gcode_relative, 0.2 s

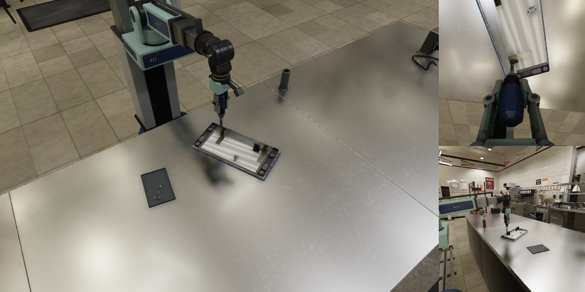R 643 -4 920, 1 0 -100, 19 -98 0, 30. Base. Camera 1359 -471 1647, -56 36 -74, 55 84 -1

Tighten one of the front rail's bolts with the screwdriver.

G91 G1 X-0.4 Y0.3 Z-5.0 A0.0 B0.0 C0.0 S0.7
